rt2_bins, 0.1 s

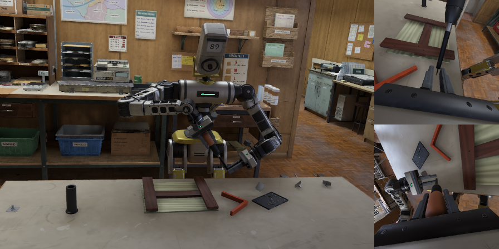R 391 -34 989, 2 58 -82, 1 -82 -58, 35. L 397 68 860, -3 -82 -57, -100 4 0, 16. Base. Camera 1879 -429 1515, -94 18 -28, 16 98 6

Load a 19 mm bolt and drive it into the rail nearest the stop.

0 128 128 129 128 128 128 198 128 131 130 129 129 130 219 128 128 128
